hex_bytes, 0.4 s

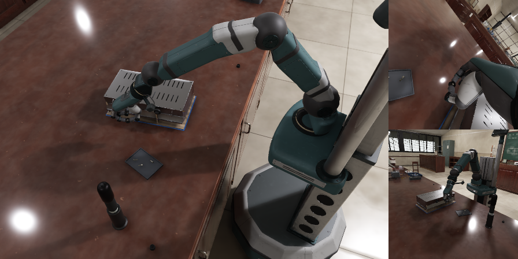R -243 854 733, 0 100 0, -100 0 1, 4, tips 18 32 107, 18 59 108, 6 43 70. Base. Camera 944, -1 78 63, 100 1 0

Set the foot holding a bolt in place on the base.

5EC97C7837FF7FF8D1F8E800800800800800800800800800800800800
